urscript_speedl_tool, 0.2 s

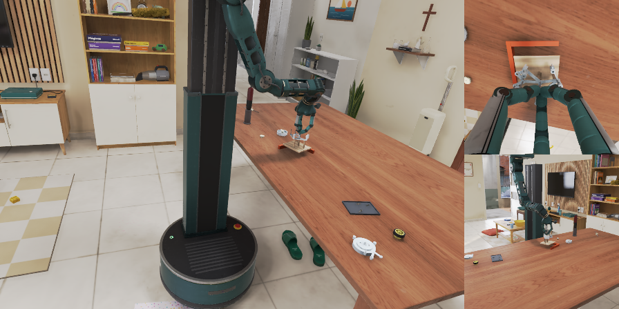R 380 505 1351, 0 100 0, 11 0 -99, 0, tips 0 -11 149, 4 2 149, -4 2 150. Base. Camera 627, 3 44 90, 100 -8 0

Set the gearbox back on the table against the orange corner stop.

speedl(in_tool([-0.050, 0.020, 0.025, -0.02, 0.00, 0.00]), a=5)
rq_move(250)
set_thumb([0.000, 0.000, 0.000])
set_index([0.000, 0.000, 0.000])
set_middle([0.000, 0.000, 0.000])
set_base([0.000, 0.000, 0.00])
